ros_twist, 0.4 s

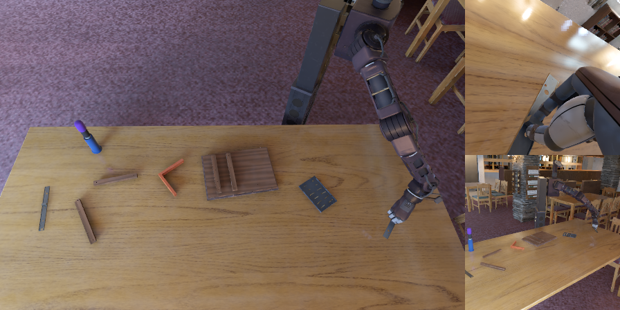R 467 -508 72, 0 0 -100, -16 -99 0, 0, tips 13 30 104, 13 48 106, 5 36 60, -8 34 53, -18 33 48. Base. Camera 70 -1172 1180, -24 46 -85, 87 49 2

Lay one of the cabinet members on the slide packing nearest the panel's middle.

twist: {linear: {x: -0.001, y: -0.001, z: 0.000}, angular: {x: 0.00, y: 0.00, z: 0.00}}
gripper: {position: 0.000}
thumb: {thumb_x: 0.000, thumb_y: 0.000, thumb_z: 0.000}
index: {index_x: 0.002, index_y: -0.003, index_z: -0.001}
middle: {middle_x: 0.000, middle_y: 0.000, middle_z: 0.000}
ring: {ring_x: 0.000, ring_y: 0.000, ring_z: 0.000}
little: {little_x: 0.000, little_y: 0.000, little_z: 0.000}
cmd_vel: {linear: {x: -0.096, y: -0.055}, angular: {z: 0.006}}
